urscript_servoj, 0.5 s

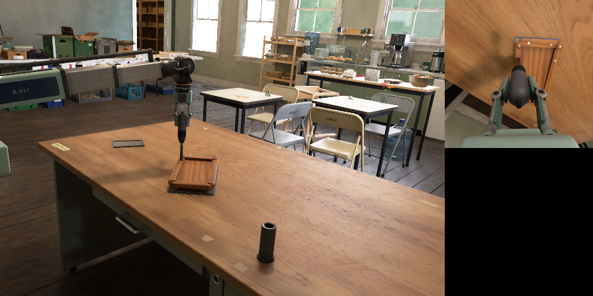R joints 12 97 148 148 0 -97 120, 781 -159 204, 0 -1 -100, 74 -67 0, 34. Torso joints 610. Base. Camera -147 -1303 578, 68 66 -31, 71 -70 6
servoj([0.2129, 1.6906, 0.148, 0.148, -0.0056, -1.6943, 2.0879])
rq_move(164)
set_torso([0.610])
set_base([0.000, 0.000, 0.0000])

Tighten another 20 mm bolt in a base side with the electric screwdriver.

servoj([0.2130, 1.7087, 0.148, 0.148, -0.0053, -1.7131, 2.0886])
rq_move(190)
